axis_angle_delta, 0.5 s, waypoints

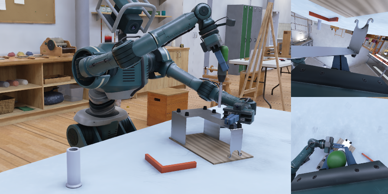R 588 -52 327, 43 18 -89, 40 -92 0, 32. L 616 -48 130, 9 -99 -5, 100 9 0, 2. Base. Camera 1180 -1194 465, -63 75 -20, 76 65 2

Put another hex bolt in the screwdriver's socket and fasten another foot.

right position: 3.8 -0.2 -2.4; rotation: -0.04 -0.17 -0.98 3.3; gripper: 0.0
left position: 0.0 0.0 -0.3; rotation: 0.94 0.29 -0.17 0.5; gripper: 0.0
base: 0.0 0.0 0.0
